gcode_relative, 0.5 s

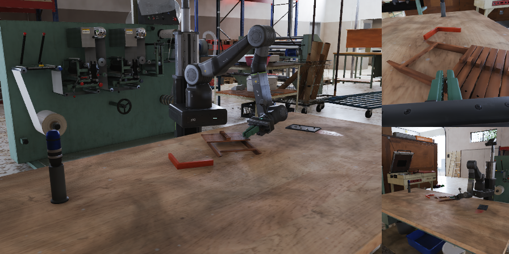R 584 36 45, 39 -88 -27, -91 -41 0, 6. Base. Camera 1902 -624 420, -93 29 -23, 30 95 -1

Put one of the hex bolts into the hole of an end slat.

G91 G1 X0.5 Y0.8 Z-3.6 A0.0 B0.0 C0.0 S19.9
